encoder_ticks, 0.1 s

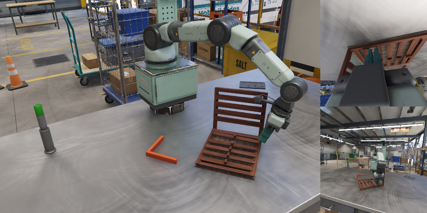R joints -15 74 4 54 -11 71 -15, 554 107 64, -27 -20 -94, 59 -80 0, 6. Camera 1164 -625 656, -80 40 -44, 47 88 -6
1880,2892,2092,2661,1923,2855,1881,6

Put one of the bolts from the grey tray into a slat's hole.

1883,2918,2092,2632,1916,2855,1862,4
